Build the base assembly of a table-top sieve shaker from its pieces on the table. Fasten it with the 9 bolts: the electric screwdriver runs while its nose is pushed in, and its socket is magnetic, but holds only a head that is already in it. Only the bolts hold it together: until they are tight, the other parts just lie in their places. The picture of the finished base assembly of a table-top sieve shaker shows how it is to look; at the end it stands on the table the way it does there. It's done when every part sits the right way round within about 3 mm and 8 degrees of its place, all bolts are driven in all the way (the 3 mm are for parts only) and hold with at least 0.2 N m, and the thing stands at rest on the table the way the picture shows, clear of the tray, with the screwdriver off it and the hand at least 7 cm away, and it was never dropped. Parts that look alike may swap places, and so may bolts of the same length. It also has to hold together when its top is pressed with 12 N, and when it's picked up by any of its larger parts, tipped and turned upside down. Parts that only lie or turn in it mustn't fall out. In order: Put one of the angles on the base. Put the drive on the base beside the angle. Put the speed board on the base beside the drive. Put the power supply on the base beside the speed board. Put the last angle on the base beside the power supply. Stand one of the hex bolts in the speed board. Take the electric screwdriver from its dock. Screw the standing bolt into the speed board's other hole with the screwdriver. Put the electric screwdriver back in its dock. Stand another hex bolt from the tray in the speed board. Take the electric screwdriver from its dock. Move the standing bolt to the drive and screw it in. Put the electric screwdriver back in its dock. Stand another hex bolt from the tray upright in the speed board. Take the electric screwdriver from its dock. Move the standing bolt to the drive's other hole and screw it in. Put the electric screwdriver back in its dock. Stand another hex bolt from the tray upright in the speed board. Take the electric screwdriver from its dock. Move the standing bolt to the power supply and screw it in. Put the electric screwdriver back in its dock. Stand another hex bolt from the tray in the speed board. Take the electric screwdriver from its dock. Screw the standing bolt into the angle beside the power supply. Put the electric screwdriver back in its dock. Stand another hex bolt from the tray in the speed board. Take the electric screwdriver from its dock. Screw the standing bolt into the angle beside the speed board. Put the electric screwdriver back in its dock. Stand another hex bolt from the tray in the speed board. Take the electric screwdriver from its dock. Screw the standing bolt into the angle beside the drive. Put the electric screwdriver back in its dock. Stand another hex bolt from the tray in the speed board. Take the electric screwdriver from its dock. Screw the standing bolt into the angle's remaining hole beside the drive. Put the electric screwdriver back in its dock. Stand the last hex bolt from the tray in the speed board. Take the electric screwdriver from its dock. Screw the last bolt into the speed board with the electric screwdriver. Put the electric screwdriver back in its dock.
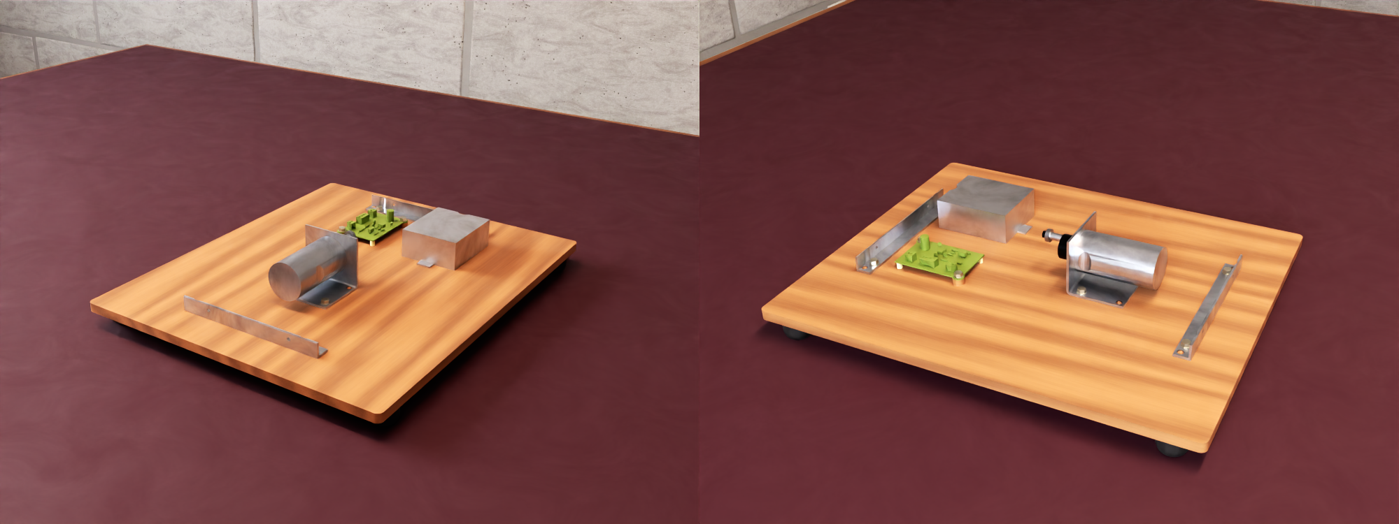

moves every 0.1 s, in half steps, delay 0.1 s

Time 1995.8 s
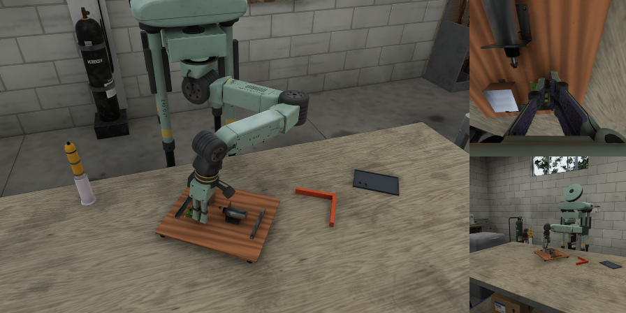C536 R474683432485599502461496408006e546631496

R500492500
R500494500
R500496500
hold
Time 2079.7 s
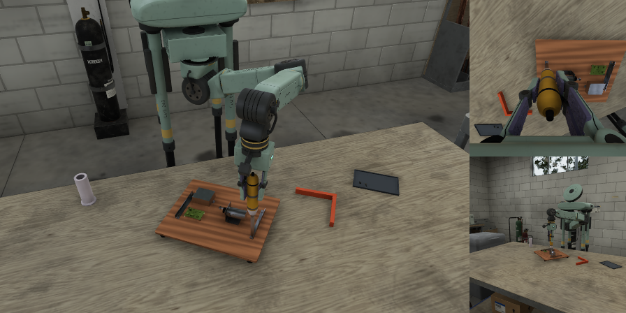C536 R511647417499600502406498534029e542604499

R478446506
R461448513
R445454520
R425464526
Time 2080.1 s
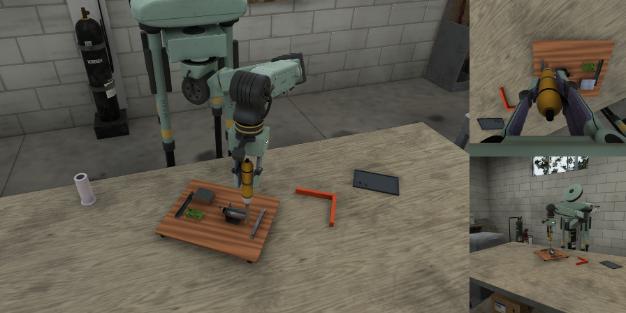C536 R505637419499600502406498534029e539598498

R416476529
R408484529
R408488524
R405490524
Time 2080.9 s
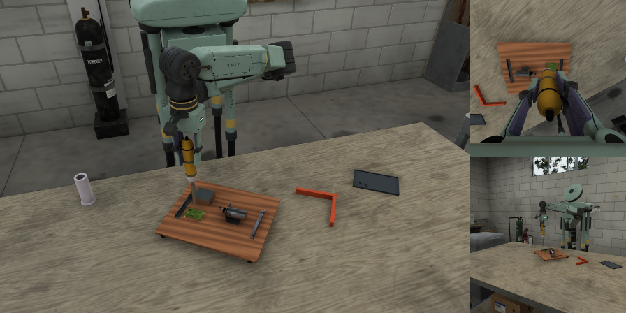C536 R465630431498600501406498534029e529590490

R400492534
R399492532
R395492530e445500451
R399494529e443516445
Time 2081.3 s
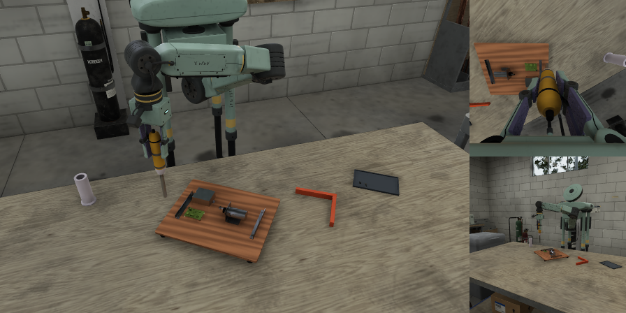C536 R443629439499600501406498534029e518589481

R402494530
R403490532e435490466
R403488532e430506457
R400490531
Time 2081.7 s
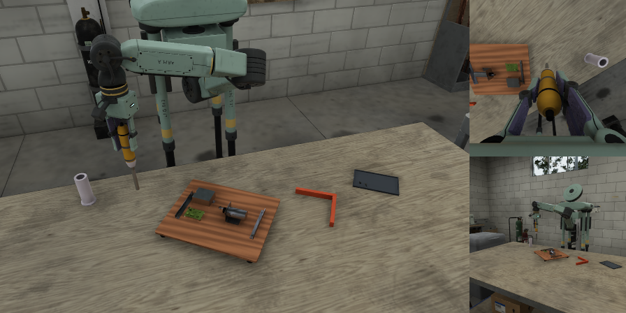C536 R419627447498600501406498534029e503590471

R401494528
R400492534e417492476
R401490536e412514470
R406492533499500503500
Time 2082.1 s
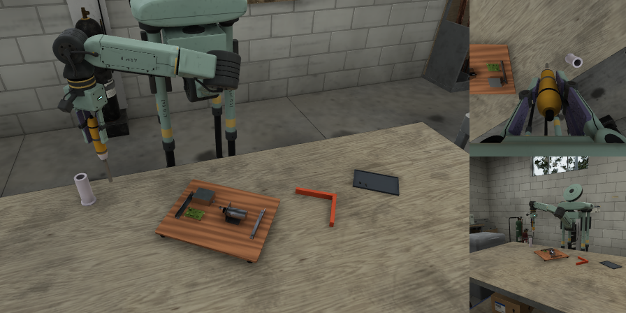C536 R397626454498600501406498534029e484589465

R410496528e418502489
R423506526
R446524519
R467544512
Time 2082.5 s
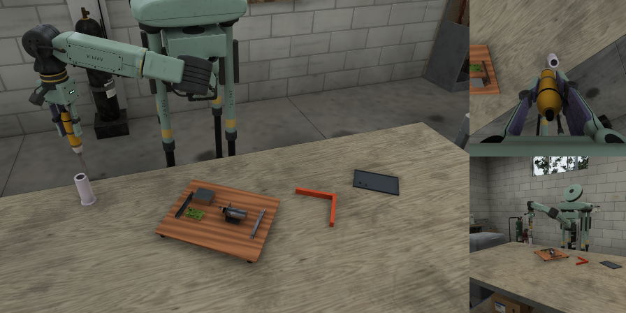C536 R382627460498600501406498534029e469590464

R483560507
R492566502
R496566498
R498560497
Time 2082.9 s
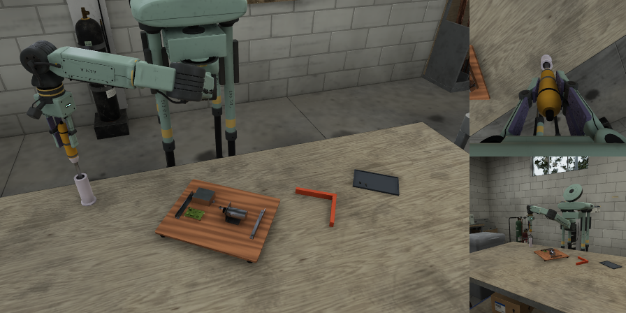C536 R378642461498600501406497534029e468595461

R499552498
R500538500
R500526500
R503518501
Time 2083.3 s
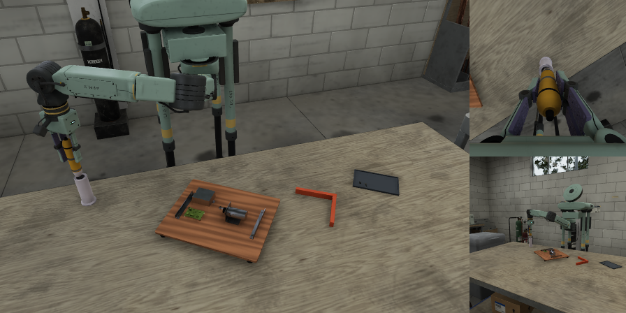C536 R378651461497600501406497534029e469599459

R504514500
R502516499
R502518499
hold
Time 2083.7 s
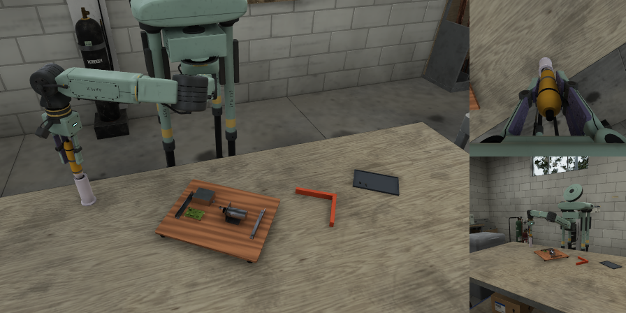C536 R378651461496600501406496534029e470600459

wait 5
R502516499
R502512499
R503508501
R503500501
R503492501
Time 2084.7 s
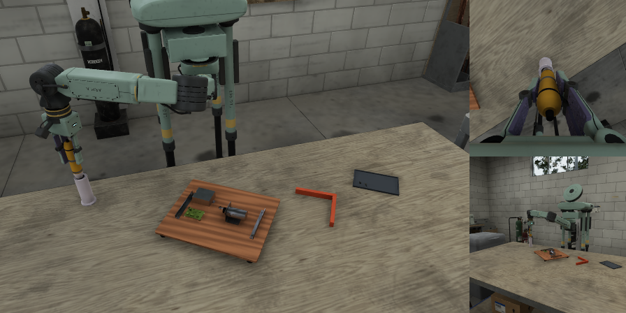C536 R378651461497600501406497534029e470599459

R499484498
R497478499
R500482500
R502488499
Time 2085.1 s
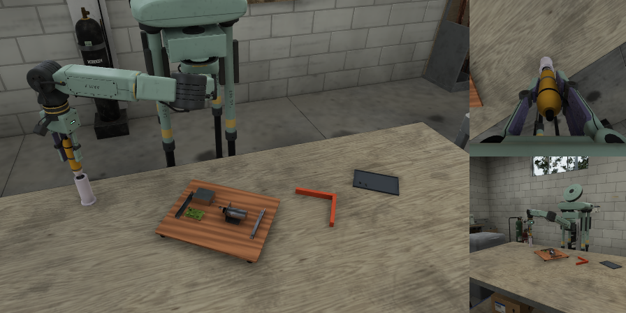C536 R378648461498600501406497534029e469598460

hold
hold
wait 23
R500500500
R500502500
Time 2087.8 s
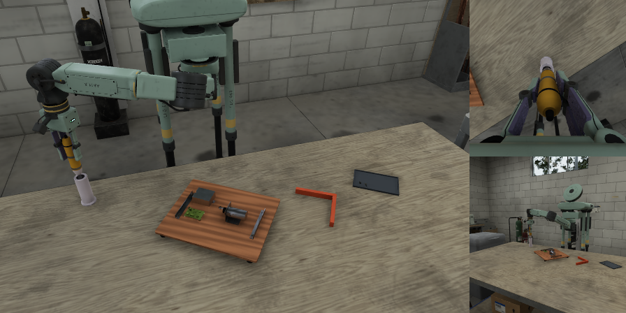C536 R378647460497600501406497534029e469598460

R501508502
R501512502
R500516500
R500520500
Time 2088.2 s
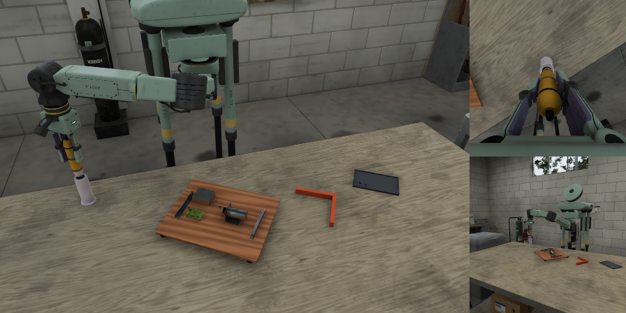C536 R378650461497600501406497534029e470599460

R501518502
R501512502
R500504500
hold
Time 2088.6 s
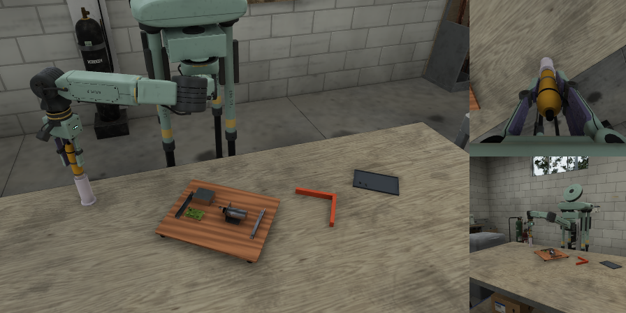C536 R378653461498600501406497534029e470600459

hold
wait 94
R498502501500500500527
hold
hold
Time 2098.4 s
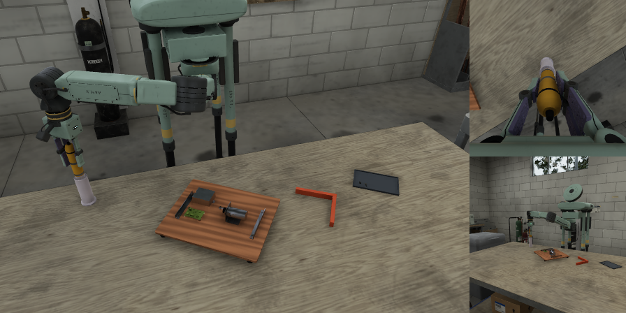C536 R378653461498600501406498534034e469600459

R502500499
hold
hold
R500496500
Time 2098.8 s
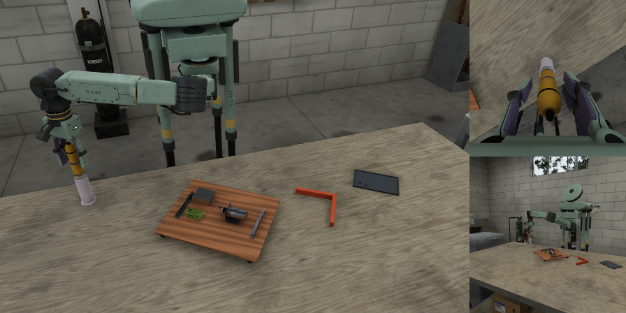C536 R378653461498600501406498534056e470600459

R500486500
R500470500
R498454501e496488505
R500440500
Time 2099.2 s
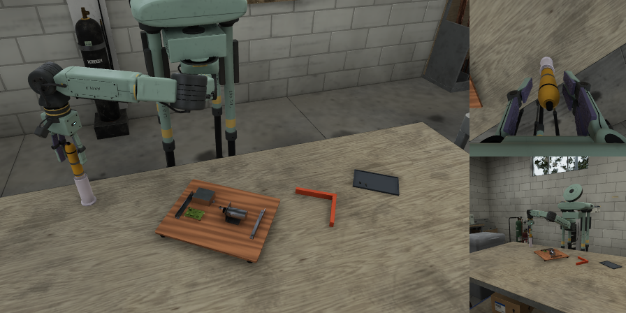C536 R378647461498600501406497534056e469598460

R502432499
R509430500
R515438503
R530450504500496500500
